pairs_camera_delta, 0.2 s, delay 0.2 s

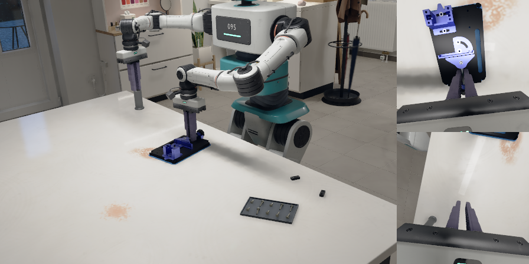R -269 -193 1875, 6 92 38, -66 33 -67, 15. L -27 20 1707, 6 92 38, -75 -21 63, 9. Base. Camera 703, -6 -92 -38

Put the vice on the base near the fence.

R: position x=+0 y=+0 z=+0 | L: position x=-1 y=+1 z=-2 rotation rx=+0.0 ry=+0.0 rz=-0.1 grip=-9 | base forward=+0 left=+0 turn_left=+0.0
